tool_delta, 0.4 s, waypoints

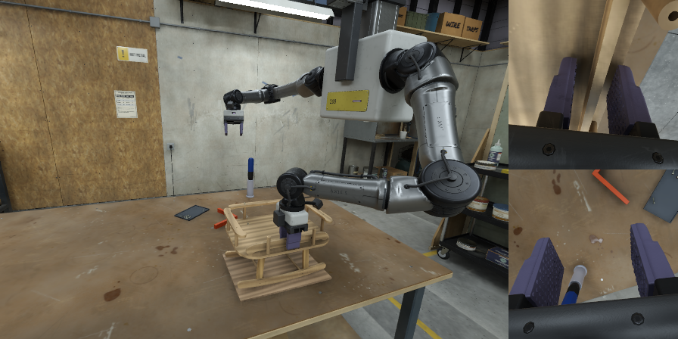R -95 119 1149, 5 91 -42, -99 0 -13, 60. L 111 366 611, 1 100 0, 35 0 -94, 30. Base. Camera 519, 1 25 97, 100 -3 0

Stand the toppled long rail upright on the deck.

L500500500500500500470 B500500500
